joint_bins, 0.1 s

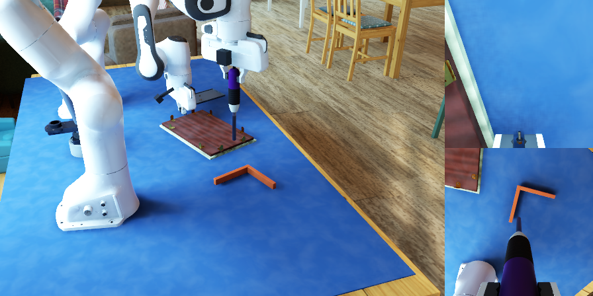R joints 4 -33 -1 150 -1 63 -29, 424 -341 333, -1 0 -100, 54 -84 0, 31. L joints 38 18 -4 158 14 4 -148, 377 168 26, 0 0 -100, -19 98 0, 9. Camera 60 -1442 758, 25 84 -49, 96 -29 -2

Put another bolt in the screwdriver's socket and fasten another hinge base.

128 128 128 128 128 128 128 1 128 128 128 128 128 128 129 30
